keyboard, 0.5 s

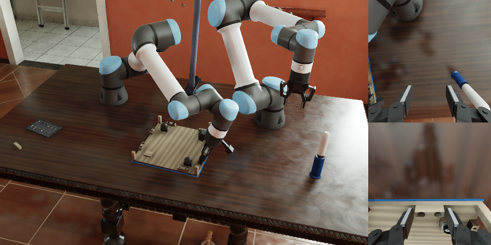R 87 1039 1276, -32 94 11, -33 0 -94, 55. L 448 799 1325, 0 100 0, 94 0 -33, 56. Camera 1075, 0 56 83, 100 -1 0

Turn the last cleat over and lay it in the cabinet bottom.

R> r7
